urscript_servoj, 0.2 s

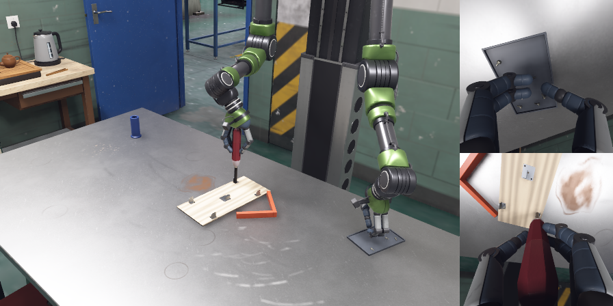R joints -14 -8 95 40 -88 87, 377 -72 153, 0 0 -100, 26 -97 0, 18, tips 0 -18 144, 12 18 145, -12 17 145. L joints 43 11 50 6 -101 8, 320 423 25, -1 -1 -100, -62 -78 2, 12, tips 0 15 129, 12 -14 130, -12 -14 130. Torso joints 827. Base. Camera 1408 800 836, -67 -59 -46, -67 75 2
servoj([-0.2480, -0.1396, 1.6563, 0.6972, -1.5386, 1.5271]) # right
rq_move(218) # right
set_thumb([0.000, -0.018, 0.144]) # right
set_index([0.012, 0.018, 0.145]) # right
set_middle([-0.012, 0.017, 0.145]) # right
servoj([0.7427, 0.1864, 0.8741, 0.1031, -1.7652, 0.1349]) # left
rq_move(230) # left
set_thumb([0.000, 0.015, 0.129]) # left
set_index([0.012, -0.014, 0.130]) # left
set_middle([-0.012, -0.014, 0.130]) # left
set_torso([0.827])
set_base([0.000, 0.000, 0.0000])

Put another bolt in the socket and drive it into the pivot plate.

servoj([-0.2446, -0.1393, 1.6332, 0.6998, -1.5237, 1.5111]) # right
rq_move(247) # right
set_thumb([0.000, 0.002, 0.136]) # right
set_index([0.012, 0.002, 0.140]) # right
set_middle([-0.012, 0.003, 0.140]) # right
servoj([0.8248, 0.1551, 0.9172, 0.3440, -1.7124, 0.4576]) # left
set_thumb([0.000, 0.016, 0.129]) # left
set_index([0.012, -0.013, 0.130]) # left
set_base([0.000, 0.000, -0.0001])
